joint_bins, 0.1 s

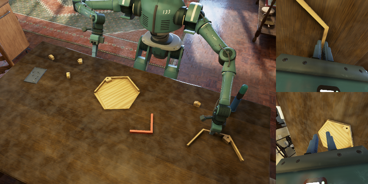R joints 81 73 -72 133 69 -83 -46, 429 -276 264, 50 0 -87, -84 -26 -48, 24. L joints 75 51 -104 45 -78 65 -92, 521 510 17, 0 -1 -100, -100 -9 0, 7. Torso joints 392. Base. Camera 1258 350 1111, -59 -24 -77, -38 92 0

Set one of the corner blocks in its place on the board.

127 129 129 128 129 131 130 66 129 129 128 130 127 129 129 1 128 128 128 128
